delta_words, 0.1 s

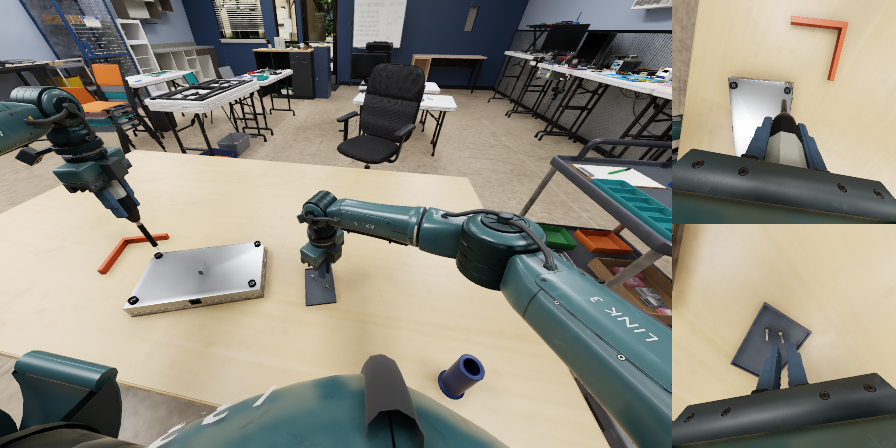R -31 488 369, 0 100 -1, 60 1 80, 10. L -482 308 414, 1 100 -1, -3 1 100, 33. Base. Head 10 41. Camera 523, 0 66 76, 100 0 0

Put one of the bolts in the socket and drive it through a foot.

R right 0 L left 13 down 11 away 3 tipaway 1 ccw 1 tipleft 1 close 33 B500500500 E499500
